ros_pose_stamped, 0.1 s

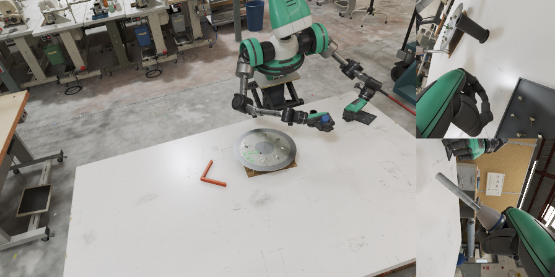R 707 -50 145, 80 38 -47, -25 91 32, 0, tips 36 65 102, 20 35 71, 5 35 72, -9 30 67, -21 29 66. L 549 182 11, 27 -3 -96, 5 100 -2, 0, tips 18 -39 106, 19 -51 107, 7 -45 63, -10 -43 56, -22 -42 51. Base. Camera 1562 -770 1064, -75 12 -66, 26 96 -13
right_pose: {position: {x: 0.7071, y: -0.0502, z: 0.1451}, orientation: {x: -0.030, y: 0.856, z: 0.204, w: 0.473}}
right_gripper: {position: 0.0000}
right_thumb: {thumb_x: 0.0361, thumb_y: 0.0648, thumb_z: 0.1023}
right_index: {index_x: 0.0197, index_y: 0.0354, index_z: 0.0708}
right_middle: {middle_x: 0.0055, middle_y: 0.0351, middle_z: 0.0715}
right_ring: {ring_x: -0.0089, ring_y: 0.0302, ring_z: 0.0675}
right_little: {little_x: -0.0209, little_y: 0.0287, little_z: 0.0658}
left_pose: {position: {x: 0.5493, y: 0.1824, z: 0.0106}, orientation: {x: 0.024, y: 0.990, z: -0.013, w: 0.137}}
left_gripper: {position: 0.0000}
left_thumb: {thumb_x: 0.0177, thumb_y: -0.0385, thumb_z: 0.1056}
left_index: {index_x: 0.0192, index_y: -0.0513, index_z: 0.1075}
left_middle: {middle_x: 0.0066, middle_y: -0.0447, middle_z: 0.0628}
left_ring: {ring_x: -0.0101, ring_y: -0.0430, ring_z: 0.0560}
left_little: {little_x: -0.0218, little_y: -0.0415, little_z: 0.0512}
base: {forward: 0.0000, left: 0.0000, turn_left: 0.000}

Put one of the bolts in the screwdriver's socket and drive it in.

right_pose: {position: {x: 0.7263, y: -0.0095, z: 0.1234}, orientation: {x: -0.007, y: 0.878, z: 0.256, w: 0.404}}
right_thumb: {thumb_x: 0.0338, thumb_y: 0.0744, thumb_z: 0.0959}
right_index: {index_x: 0.0198, index_y: 0.0440, index_z: 0.0562}
right_middle: {middle_x: 0.0055, middle_y: 0.0411, middle_z: 0.0513}
right_ring: {ring_x: -0.0097, ring_y: 0.0393, ring_z: 0.0486}
right_little: {little_x: -0.0210, little_y: 0.0388, little_z: 0.0450}
left_pose: {position: {x: 0.5550, y: 0.1577, z: 0.0116}, orientation: {x: 0.089, y: 0.980, z: -0.029, w: 0.178}}
left_thumb: {thumb_x: 0.0177, thumb_y: -0.0435, thumb_z: 0.1036}
left_index: {index_x: 0.0200, index_y: -0.0465, index_z: 0.1047}
left_middle: {middle_x: 0.0066, middle_y: -0.0448, middle_z: 0.0627}
left_ring: {ring_x: -0.0103, ring_y: -0.0433, ring_z: 0.0557}
left_little: {little_x: -0.0212, little_y: -0.0407, little_z: 0.0515}
